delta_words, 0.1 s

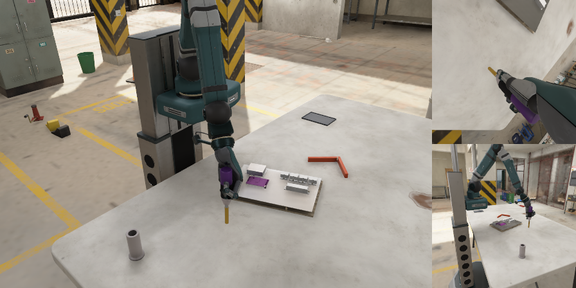R -17 594 785, -39 50 -77, 75 66 4, 0, tips 73 91 79, 23 59 89, 5 46 75. Base. Camera 815, -2 48 88, 100 4 0

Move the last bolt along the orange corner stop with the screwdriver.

R right 49 down 3 away 12 ccw 5t492505500i500497497m500501495 B500500500
